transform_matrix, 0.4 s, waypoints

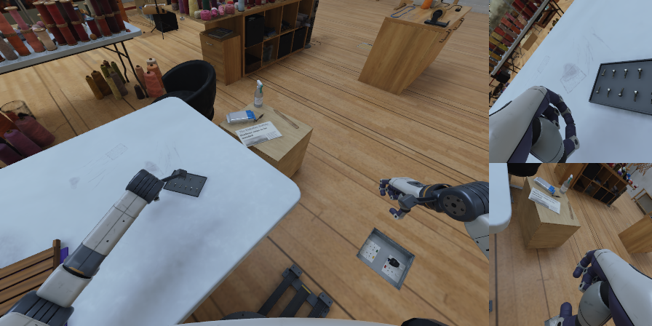R 420 -449 129, 0 0 -100, 100 0 0, 26, tips 16 18 107, 16 76 107, 6 44 75, -10 40 66, -21 39 59. L 533 299 46, -3 10 -99, -86 -51 -3, 0, tips 18 -41 106, 20 -54 107, 7 -45 63, -10 -43 56, -22 -42 51. Base. Head -3 49. Camera 128 -4 684, 65 -3 -76, -5 -100 0
right matrix: 0.004 1.000 0.000 0.420 1.000 -0.004 0.003 -0.449 0.003 0.000 -1.000 0.129; gripper: 0.026; thumb: 0.016 0.018 0.107; index: 0.016 0.076 0.107; middle: 0.006 0.044 0.075; ring: -0.010 0.040 0.066; little: -0.021 0.039 0.059
left matrix: 0.508 -0.861 -0.027 0.533 -0.855 -0.508 0.103 0.299 -0.102 -0.029 -0.994 0.046; gripper: 0.000; thumb: 0.018 -0.041 0.106; index: 0.020 -0.054 0.107; middle: 0.007 -0.045 0.063; ring: -0.010 -0.043 0.056; little: -0.022 -0.042 0.051
base: 0.000 0.000 0.000
head: -0.047 0.862

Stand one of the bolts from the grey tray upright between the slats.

right matrix: 0.004 1.000 -0.001 0.419 1.000 -0.004 0.002 -0.449 0.002 -0.001 -1.000 0.129; thumb: 0.017 0.018 0.107; middle: 0.006 0.044 0.074; ring: -0.010 0.041 0.066; little: -0.021 0.040 0.060
left matrix: 0.493 -0.868 -0.066 0.472 -0.852 -0.496 0.166 0.380 -0.177 -0.025 -0.984 0.049; thumb: 0.018 -0.046 0.103; index: 0.021 -0.048 0.103; middle: 0.007 -0.044 0.063; little: -0.021 -0.041 0.051
